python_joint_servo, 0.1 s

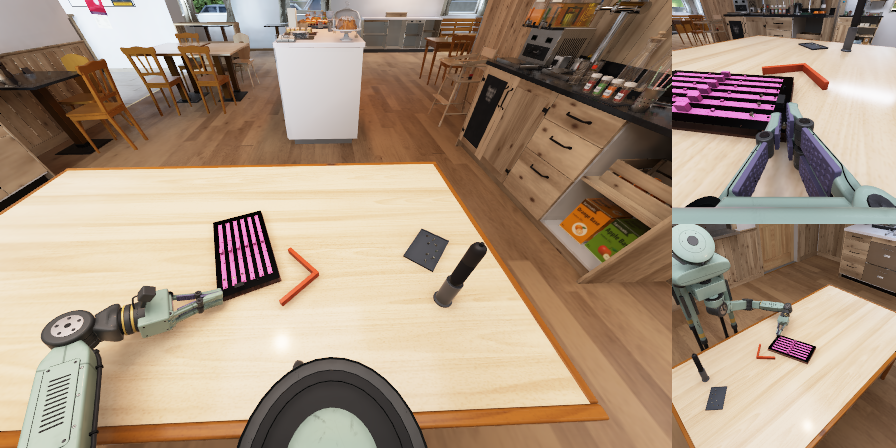R joints -117 64 86 90 45 91 86, 524 300 33, 45 -83 -31, -88 -48 0, 6. Torso joints 603. Base. Head -2 45. Camera 237 -3 574, 71 -2 -71, -4 -100 0
arm.servo_j([-2.039, 1.111, 1.504, 1.573, 0.777, 1.583, 1.508])
arm.gripper.move(0.006)
torso.move(0.603)
base.move(0.000, 0.000, 0.000)
head.move(-0.035, 0.787)

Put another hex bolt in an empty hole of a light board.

arm.servo_j([-2.041, 1.117, 1.503, 1.580, 0.781, 1.581, 1.504])
arm.gripper.move(0.004)
